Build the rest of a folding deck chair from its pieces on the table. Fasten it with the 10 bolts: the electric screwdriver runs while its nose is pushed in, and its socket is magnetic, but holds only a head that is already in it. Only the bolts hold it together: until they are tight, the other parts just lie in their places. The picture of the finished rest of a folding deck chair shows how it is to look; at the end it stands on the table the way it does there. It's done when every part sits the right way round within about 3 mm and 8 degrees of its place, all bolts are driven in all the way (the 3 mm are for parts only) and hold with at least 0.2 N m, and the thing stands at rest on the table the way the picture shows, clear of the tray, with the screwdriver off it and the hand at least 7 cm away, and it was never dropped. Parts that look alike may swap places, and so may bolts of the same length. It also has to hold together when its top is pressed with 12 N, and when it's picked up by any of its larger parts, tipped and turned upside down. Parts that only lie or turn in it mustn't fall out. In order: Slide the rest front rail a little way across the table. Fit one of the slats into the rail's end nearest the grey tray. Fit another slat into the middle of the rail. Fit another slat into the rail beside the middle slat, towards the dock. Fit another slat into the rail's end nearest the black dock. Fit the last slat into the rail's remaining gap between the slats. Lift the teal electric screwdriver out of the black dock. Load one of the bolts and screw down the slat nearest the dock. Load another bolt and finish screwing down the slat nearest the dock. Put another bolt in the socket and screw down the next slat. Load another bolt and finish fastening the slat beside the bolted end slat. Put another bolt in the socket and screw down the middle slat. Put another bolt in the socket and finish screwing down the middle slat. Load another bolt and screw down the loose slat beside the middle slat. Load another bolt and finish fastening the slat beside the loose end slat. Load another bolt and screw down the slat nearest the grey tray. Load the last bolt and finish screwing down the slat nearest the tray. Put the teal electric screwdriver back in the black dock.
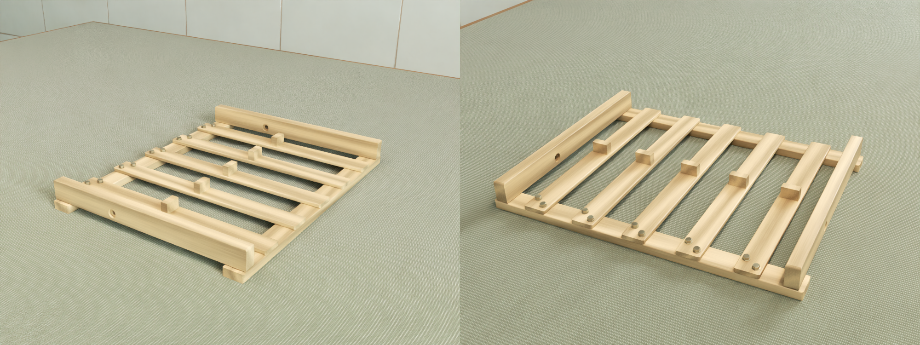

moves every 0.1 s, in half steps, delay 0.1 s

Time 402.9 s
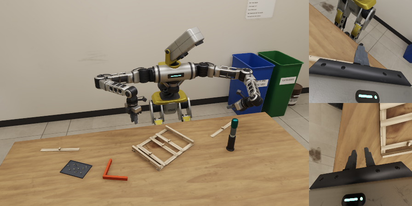C530 R466702546501600500568499427024e410650594 L624699578448559562576500565000e661657615

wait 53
E493500
E471501
E441502
E415503
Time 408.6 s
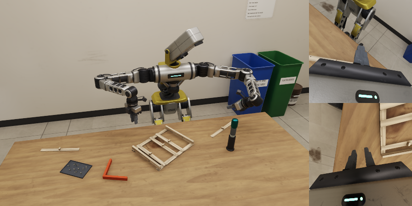C530 R466702546501600500568499427024e410650594 L624699578448559562576500565000e661657615

E406503
E419503
E449502
hold
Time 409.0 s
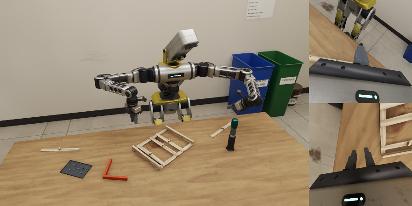C530 R466702546501600500568499427024e410650594 L624699578448559562576500565000e661657615

hold
hold
hold
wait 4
L499502497498500499514
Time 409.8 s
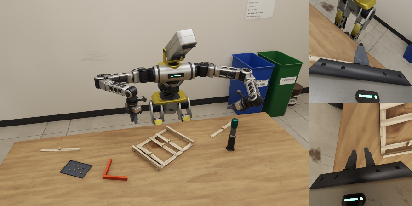C530 R466702546501600500568499427024e410650594 L624699578448559562576500565000e661657615

L490512487492500494507
L480522476484500486508
L476532465469500476500
L476536459459500464506
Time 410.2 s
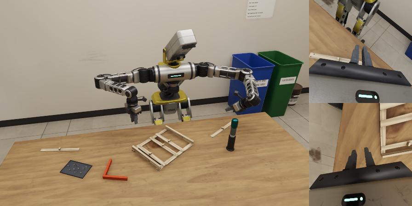C530 R466702546501600500568499427024e410650594 L621703575452568556576500565010e660657614

L477538457452500459500
L478538455450500459506
L479536454450500459500e501488498
L479536454452500459505
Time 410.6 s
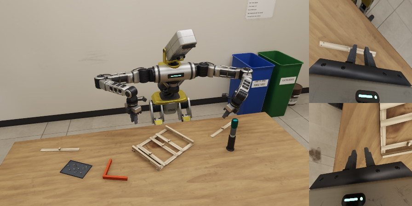C530 R466702546501600500568499427024e410650594 L617710566474591531576500564022e661655615

L481536459458500466500
L483536469469500476500
L490536483483500488500
L496532494
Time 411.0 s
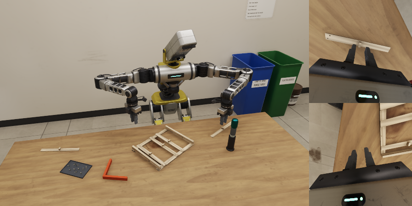C530 R466702546501600500568499427024e411650594 L612719557499600500577500564027e660655612

L501520498
hold
hold
hold
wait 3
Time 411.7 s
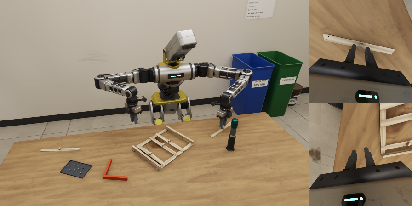C530 R466702546501600500568499427024e411650594 L612722556499600499577501564027e659656611

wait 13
L500502500
L502510501
L502518501
L502522501
L501522503
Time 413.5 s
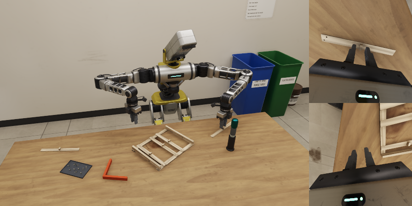C530 R466702546501600500568499427024e410650594 L613725557499600499577501564027e659657611

L502518501
L502512501501500498473
hold
L500502500
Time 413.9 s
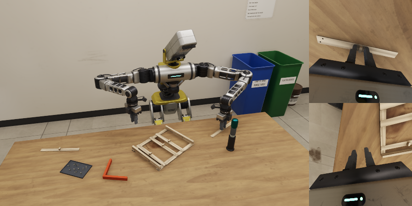C530 R466702546501600500568499427024e411650594 L613728557500600500577500564022e659658611

hold
L500500500
L500488500
L498470499
L485452495500498500500
